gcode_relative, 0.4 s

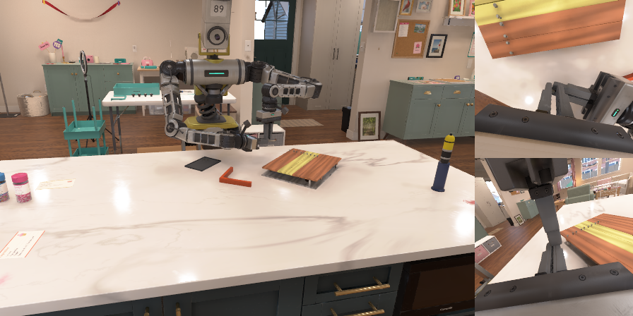R 355 180 99, -36 92 -15, 93 37 0, 2. L 358 192 122, 0 -1 -100, 38 -93 0, 10. Base. Camera 1789 -300 559, -91 22 -34, 23 97 2

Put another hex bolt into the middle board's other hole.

T1 G91 G1 X0.0 Y0.0 Z0.0 A0.0 B0.0 C0.0 S0.0
T2 G91 G1 X0.0 Y0.0 Z0.0 A0.0 B0.0 C0.0 S0.0
